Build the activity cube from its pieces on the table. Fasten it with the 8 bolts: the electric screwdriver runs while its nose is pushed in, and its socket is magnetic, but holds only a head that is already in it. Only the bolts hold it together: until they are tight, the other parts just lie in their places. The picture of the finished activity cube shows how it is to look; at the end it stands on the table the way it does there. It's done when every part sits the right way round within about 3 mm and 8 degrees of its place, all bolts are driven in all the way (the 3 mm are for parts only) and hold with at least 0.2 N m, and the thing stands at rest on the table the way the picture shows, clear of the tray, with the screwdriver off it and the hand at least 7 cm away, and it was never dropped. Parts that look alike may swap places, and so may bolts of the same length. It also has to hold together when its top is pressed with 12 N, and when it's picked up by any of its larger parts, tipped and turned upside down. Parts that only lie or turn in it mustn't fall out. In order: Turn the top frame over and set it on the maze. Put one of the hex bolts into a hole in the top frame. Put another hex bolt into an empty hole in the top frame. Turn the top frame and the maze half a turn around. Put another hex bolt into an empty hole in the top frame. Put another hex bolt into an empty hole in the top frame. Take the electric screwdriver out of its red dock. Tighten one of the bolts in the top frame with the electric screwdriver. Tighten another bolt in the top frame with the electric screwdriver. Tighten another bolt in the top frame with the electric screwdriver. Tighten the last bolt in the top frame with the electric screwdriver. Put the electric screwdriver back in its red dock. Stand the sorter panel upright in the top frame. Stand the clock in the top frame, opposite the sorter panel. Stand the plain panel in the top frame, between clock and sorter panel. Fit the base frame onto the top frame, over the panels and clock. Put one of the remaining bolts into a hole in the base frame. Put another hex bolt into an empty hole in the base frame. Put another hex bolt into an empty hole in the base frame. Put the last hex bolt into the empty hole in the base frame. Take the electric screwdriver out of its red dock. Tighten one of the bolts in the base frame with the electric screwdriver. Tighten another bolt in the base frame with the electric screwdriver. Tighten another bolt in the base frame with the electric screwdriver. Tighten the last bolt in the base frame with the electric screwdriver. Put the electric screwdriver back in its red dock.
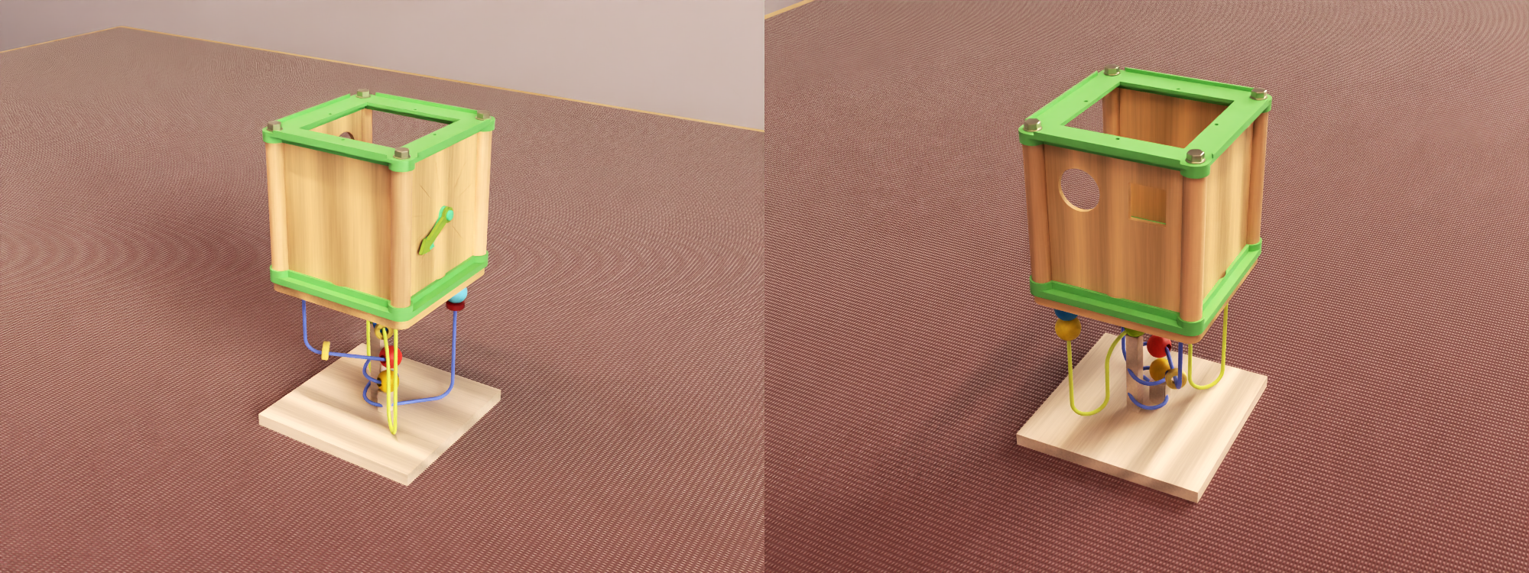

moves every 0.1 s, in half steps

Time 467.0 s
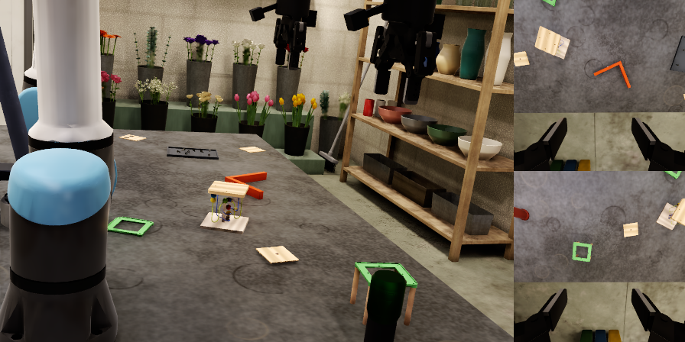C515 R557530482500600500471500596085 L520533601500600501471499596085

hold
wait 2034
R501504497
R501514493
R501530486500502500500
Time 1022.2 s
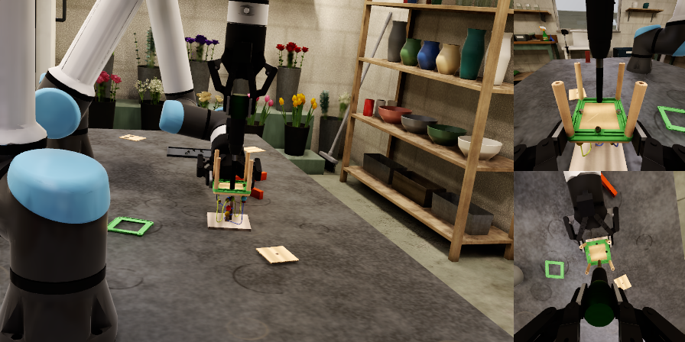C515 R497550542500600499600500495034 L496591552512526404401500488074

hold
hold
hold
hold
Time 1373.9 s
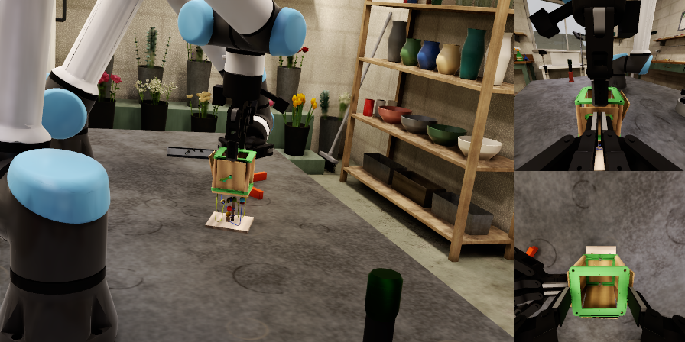C515 R497573547499600504487503401074 L500578561487509401401500513004

L500500496
hold
L499500498
hold
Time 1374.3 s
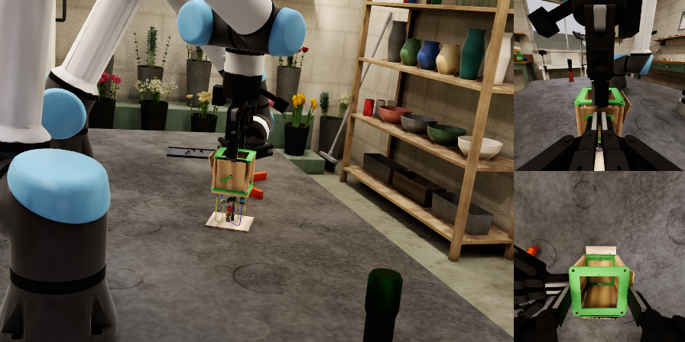C515 R497573547499600504487504401074 L499578561487509401401500513003

hold
hold
hold
hold
hold
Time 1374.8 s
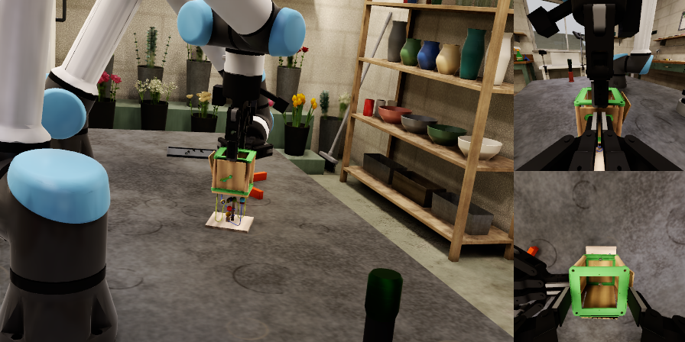C515 R497573547499600504487504401074 L499578561487509401401500513004

hold
hold
hold
hold
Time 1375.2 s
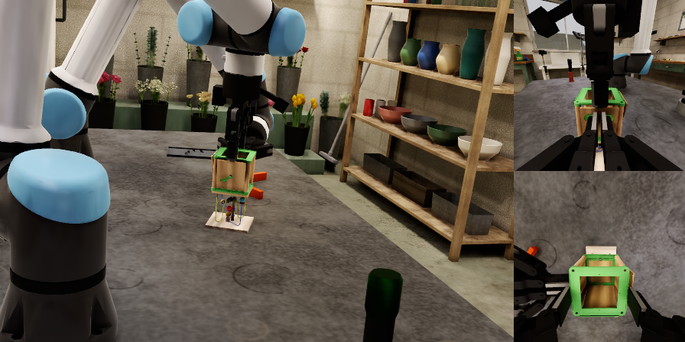C515 R497573547499600504487504401074 L499578561487509401401500513004

hold
hold
hold
hold
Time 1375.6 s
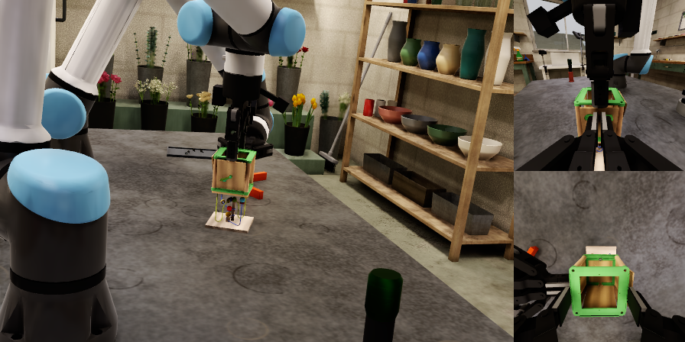C515 R497573547499600504487504401074 L499578561487509401401500513004

R499502503
R500502504
R500500504498498501500
R500500504
